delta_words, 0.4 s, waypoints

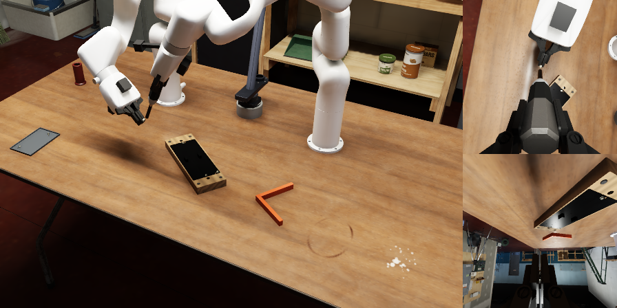R -301 879 1424, 59 66 -47, 62 0 78, 2. L -208 718 1355, -38 88 27, 35 -14 93, 30. Camera 1049, 0 58 81, 100 0 0

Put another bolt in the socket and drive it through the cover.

R right 2 down 1 near 1 tipaway 0 close 2 L up 1 tipaway 0 close 30
